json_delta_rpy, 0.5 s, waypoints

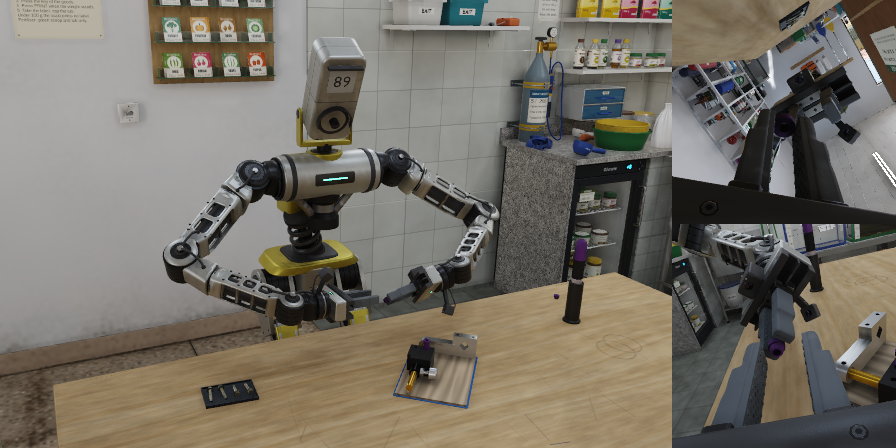R 395 -44 148, 0 100 -5, 100 0 1, 27. L 383 24 127, 0 -98 -20, 69 -14 71, 15. Base. Camera 1633 -760 779, -85 43 -30, 45 90 1

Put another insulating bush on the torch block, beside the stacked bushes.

{"right": {"position": {"x": -3.9, "y": 18.4, "z": -8.8}, "rotation": {"roll": 2.8, "pitch": 0.6, "yaw": -0.1}}, "left": {"position": {"x": 6.4, "y": -8.6, "z": 13.1}, "rotation": {"roll": -11.1, "pitch": 1.7, "yaw": -0.1}, "grip": 0.00}}
